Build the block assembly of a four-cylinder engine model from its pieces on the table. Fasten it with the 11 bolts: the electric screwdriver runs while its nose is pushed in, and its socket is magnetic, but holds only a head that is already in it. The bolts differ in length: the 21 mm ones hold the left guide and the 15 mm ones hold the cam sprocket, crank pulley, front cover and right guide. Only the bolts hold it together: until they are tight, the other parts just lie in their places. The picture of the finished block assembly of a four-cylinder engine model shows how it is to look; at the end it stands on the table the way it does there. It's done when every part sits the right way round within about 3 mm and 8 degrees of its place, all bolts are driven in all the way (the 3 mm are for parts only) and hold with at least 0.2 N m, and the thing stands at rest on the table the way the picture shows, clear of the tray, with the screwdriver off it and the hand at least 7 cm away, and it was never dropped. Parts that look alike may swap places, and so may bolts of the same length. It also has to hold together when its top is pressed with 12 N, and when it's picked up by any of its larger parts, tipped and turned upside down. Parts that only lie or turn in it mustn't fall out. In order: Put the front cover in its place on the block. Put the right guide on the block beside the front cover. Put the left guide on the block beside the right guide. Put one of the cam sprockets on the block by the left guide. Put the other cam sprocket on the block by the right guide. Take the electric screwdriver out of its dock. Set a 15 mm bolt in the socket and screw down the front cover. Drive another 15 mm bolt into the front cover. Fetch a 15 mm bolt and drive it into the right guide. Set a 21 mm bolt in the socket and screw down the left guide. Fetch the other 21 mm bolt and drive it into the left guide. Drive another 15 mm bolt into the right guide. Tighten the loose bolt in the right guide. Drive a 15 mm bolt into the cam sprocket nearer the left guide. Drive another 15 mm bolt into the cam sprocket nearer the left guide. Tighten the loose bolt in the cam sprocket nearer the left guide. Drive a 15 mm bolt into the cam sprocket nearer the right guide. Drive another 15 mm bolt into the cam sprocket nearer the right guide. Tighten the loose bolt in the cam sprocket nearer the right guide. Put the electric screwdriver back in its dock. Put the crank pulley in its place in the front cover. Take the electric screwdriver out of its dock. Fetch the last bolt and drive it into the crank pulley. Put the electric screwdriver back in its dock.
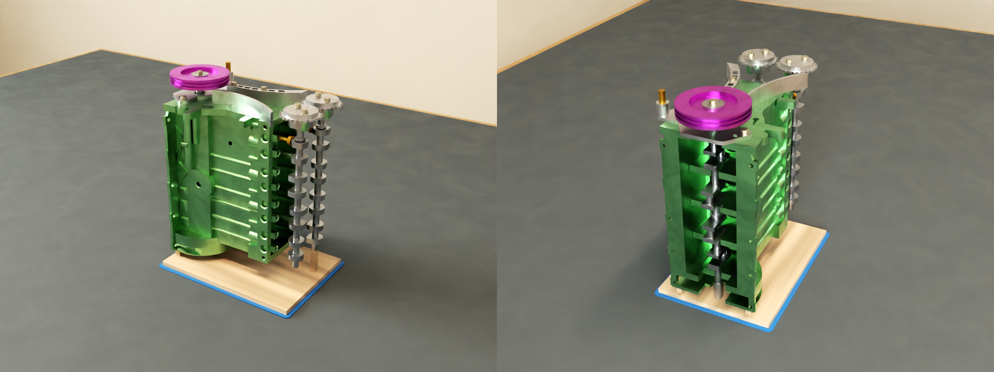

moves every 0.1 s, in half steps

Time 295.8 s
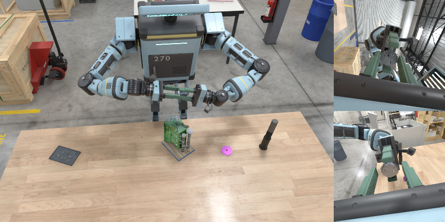C546 R516709479598519503505490401053e396720511 L514709479402481496519402510037e627711529

hold
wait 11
R500500500500500500460
R500500500500500500460
R500500500500500500460
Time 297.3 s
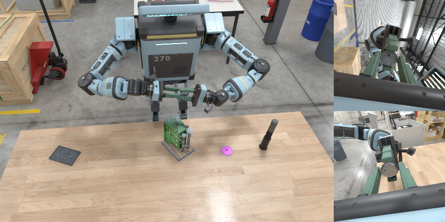C546 R516709479598519503505490401038e396720511 L514709479402481496519402510037e627711529

R500500500500500500490
R500500500500500500490
R500500500500500500490
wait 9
L500500500500500500514
L500500500500500500511
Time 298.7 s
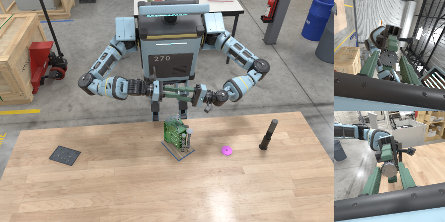C546 R516709479598519503505490401038e396720511 L514709479402481496519402510051e627711529

hold
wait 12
L503500500
L510502501
L524504500
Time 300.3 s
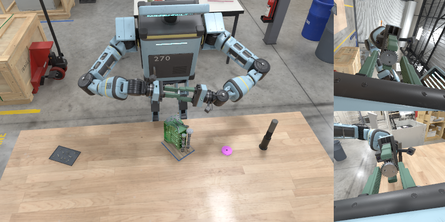C546 R516709479598519503505490401038e396720511 L515709479402481496519402510048e628711530

L538508503
L551510501498504496504
R501502499500498503500 L565514497494506489500
R502510491500498511500 L576518494488510481500e528454517
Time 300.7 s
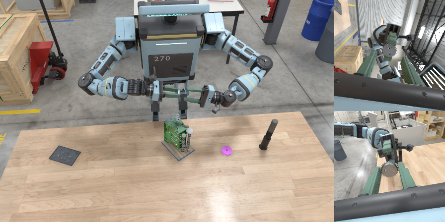C546 R516709479598519503505490401038e396720510 L524710479401483498517402511053e633708535

R506522481497496524500 L585524491485514472500
R512532470494494538500 L590524488482518464500
R512546457492494553500 L594526486479520461500
R514554447490492564500 L594524486477520460500
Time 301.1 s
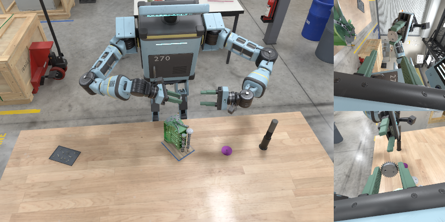C546 R517714474591540506511490401038e402711502 L542715477401506509496403522052e637697537

R513556444490490570500 L596526488477520457500
R513554444487490573500 L599526488477520457500e500458494
R509554443487492573500 L597526486477520457500
R508550442489492571500 L596526485476522458500
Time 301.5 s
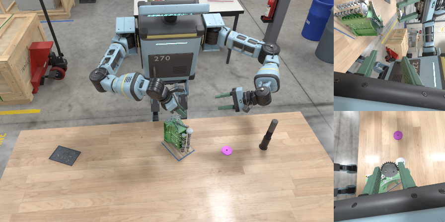C546 R521728461554584507525491404038e423695491 L566721474411542520470415543052e637689536

R506552443490492570500 L597528483477522457500
R505550450488492563500 L598526482477522457500
R504548460491492551500 L600524483476522458500
R503546473494494536500 L600524483476520458500e496472496
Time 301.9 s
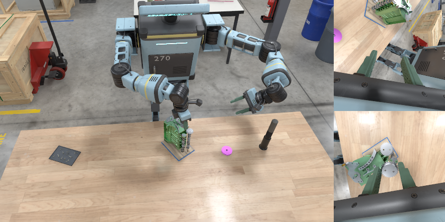C546 R522738450510599503534499406038e450687488 L588727471432570523455436562052e636685534

R502542486495496520500 L600524483477520457500
R500534494498498509500 L600520481477522457500
R497528497 L603522480477522457500
R500514497 L602520478476520458500
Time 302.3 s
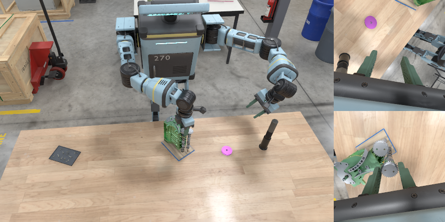C546 R522746448500600501535501406038e457688489 L610732467460590517449463577052e636680534

L604520476476520458500
R501502501 L600518478477520460500
L588516481479520464500e508490512
L569514485483516471500
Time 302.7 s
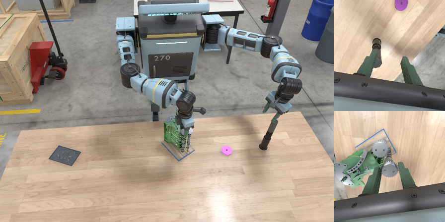C546 R522747448501600501535501406038e457689489 L629735463486599507453487587052e637678537

L548508490489510479500
L527506495492506488500
L510500495
hold
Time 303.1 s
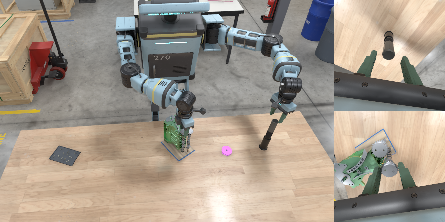C546 R522747448501600501535501406038e457689490 L638737461500600500458500591052e638678539

hold
hold
hold
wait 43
R500504500
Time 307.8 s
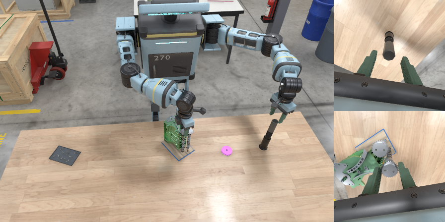C546 R522747448501600501535501406038e457689490 L638736461500600500458500591052e638678539

R500508500497500500500
R500514500
R500518500
R500522500
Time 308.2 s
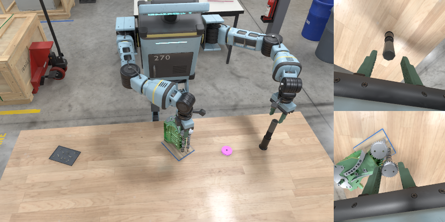C546 R522750448501600500535499406038e457690490 L638736461500600500458500591052e638678539

R500520500
R499516501
R500510500
R500506500
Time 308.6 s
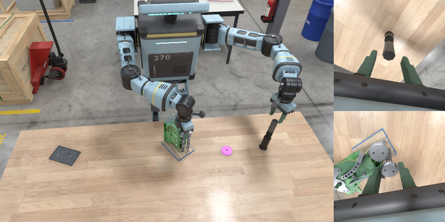C546 R522753448501600500535500406038e457692490 L638736461500600500458500591052e638678539

hold
R500502500
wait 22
R501500501
hold
R501500501
R501498501
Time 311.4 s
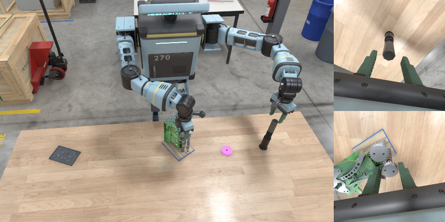C546 R522753448501600500535499406038e457692490 L638736461500600500458500591052e638678539

hold
R501500501
R500502500
hold
hold
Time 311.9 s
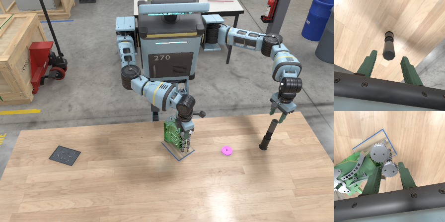C546 R522753448501600500535499406038e457692490 L638736461500600500458500591052e638678539

hold
hold
hold
hold
hold
hold
hold
hold
hold
hold
hold
hold
hold
R500502500
hold
R500504500
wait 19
R500504500500500500515
R500504500500500500508
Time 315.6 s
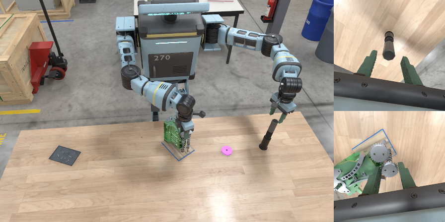C546 R522753448501600500535499406038e457692490 L638736461500600500458500591052e638678539

hold
hold
hold
hold
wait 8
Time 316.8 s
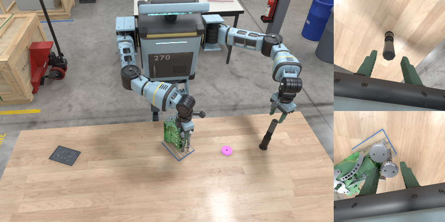C546 R522754448501600500535499406046e457692490 L638736461500600500458500591052e638678539

hold
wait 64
R500498500 L501504501500506500500
R500494500 L504508501500514500500
R500482500 L506518503500522500500
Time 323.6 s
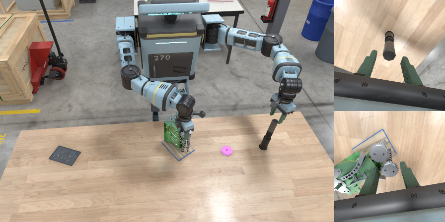C546 R522753448501600500535499406046e457692490 L639738461500600500464500593052e639678539

R500468500 L507528507500528500500
R492458503 L507540507500530500500
R480454506 L507548504500526500500
R461454510 L506558503501516499500
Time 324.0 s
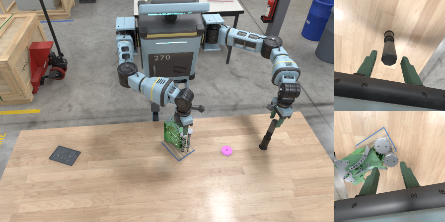C546 R519743449501600499535499406046e454688489 L640747463500600500484500599052e639682539

R443460515 L501562499
R427470520 L499558499
R415476525 L499550499
R408480526 L500536500
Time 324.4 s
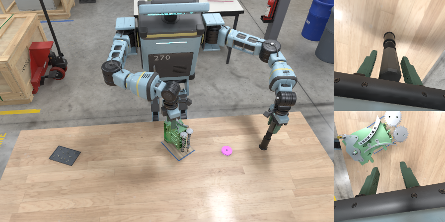C546 R503737453501600499535499406046e436684488 L640759462500600501485500599052e638687538

R408480526 L500524500
R409480525 L500512500
R406482525
R408484526
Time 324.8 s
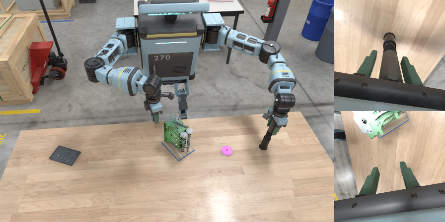C546 R483733459501600499535499406046e416682493 L640761462500600500485500599052e638688537

R410484526 L500500500
R412482527
R411480529
R418482527
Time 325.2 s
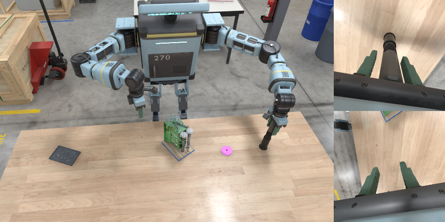C546 R463729465501600499535499406046e398681501 L640761462500600500485500599052e638688537

R427486523e441490541
R444490516 Le503494500
R464494510
R482494505
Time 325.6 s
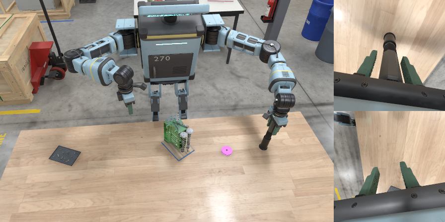C546 R453727468501600499535499406046e387680508 L640761462500600500485500599052e638687537

hold
hold
R500500500
hold
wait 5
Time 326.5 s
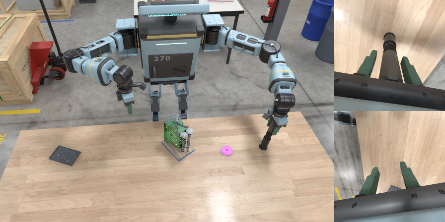C546 R452727468501600499535499406046e387680509 L640761462500600500485500599052e638687537

L500500500500500500460
L500500500500500500460
L500500500500500500460
L500500500500500500467
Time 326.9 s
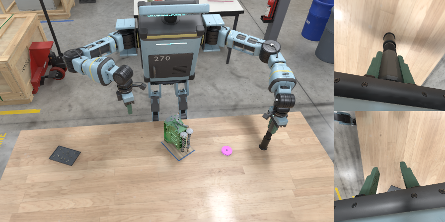C546 R452727468501600499535499406046e387680509 L640761462500600501485499599031e638687537

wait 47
L500498500
L500492500
L500482500
L499468501
